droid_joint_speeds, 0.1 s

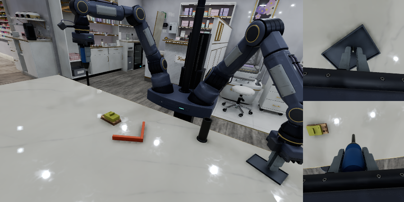R joints -1 24 -19 62 -12 89 -12, 502 -389 1042, 0 0 -100, -6 -100 0, 37. L joints 11 36 -41 91 12 46 64, 405 501 783, 0 0 -100, 92 40 0, 12. Torso joints 430. Base. Camera 979 283 1192, -79 -44 -43, -52 85 8

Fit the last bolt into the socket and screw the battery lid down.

[0.00, 0.00, 0.00, 0.00, 0.00, 0.00, 0.00, 1.00, 0.11, -0.02, 0.00, -0.07, 0.00, 0.07, -0.10, 0.79, 0.000, 0.000, 0.000, 0.00]
